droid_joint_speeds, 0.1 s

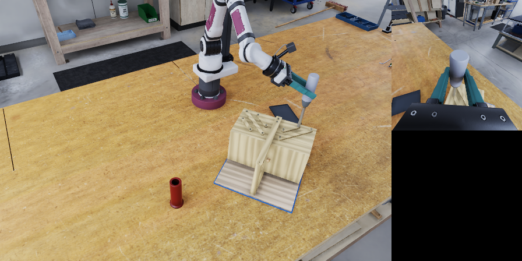R joints 14 17 106 60 63 52, 496 72 321, 57 66 -48, 75 -66 -1, 33. Camera 1007 -669 880, -64 38 -67, 50 86 1

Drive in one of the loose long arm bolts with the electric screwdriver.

[-0.01, -0.01, -0.01, -0.01, 0.00, 0.02, 1.00]
